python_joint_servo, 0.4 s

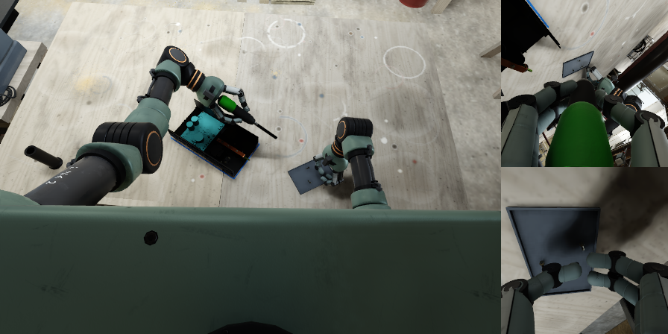R joints 4 5 80 11 -96 149, 385 -245 35, -21 11 -97, -85 -51 13, 5, tips 0 -12 130, 12 10 130, -12 10 131. L joints 40 -2 36 51 -97 110, 538 34 185, -28 -79 -55, 49 -61 62, 20, tips 0 19 145, 12 -17 146, -12 -19 146. Torso joints 855. Base. Camera 111 0 830, 36 0 -93, 1 -100 0
right.servo_j([0.068, 0.079, 1.396, 0.185, -1.678, 2.598])
right.gripper.move(0.005)
right.move_thumb(0.000, -0.012, 0.130)
right.move_index(0.012, 0.010, 0.130)
right.move_middle(-0.012, 0.010, 0.131)
left.servo_j([0.705, -0.033, 0.629, 0.898, -1.686, 1.924])
left.gripper.move(0.020)
left.move_thumb(0.000, 0.019, 0.145)
left.move_index(0.012, -0.017, 0.146)
left.move_middle(-0.012, -0.019, 0.146)
torso.move(0.855)
base.move(0.000, 0.000, 0.000)

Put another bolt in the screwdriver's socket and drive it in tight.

right.servo_j([0.081, 0.076, 1.306, 0.180, -1.605, 2.576])
right.move_thumb(0.000, -0.011, 0.130)
right.move_index(0.012, 0.011, 0.131)
left.servo_j([0.704, -0.033, 0.634, 0.898, -1.688, 1.927])
left.gripper.move(0.005)
left.move_thumb(0.000, -0.011, 0.129)
left.move_index(0.012, 0.007, 0.136)
left.move_middle(-0.012, 0.008, 0.134)
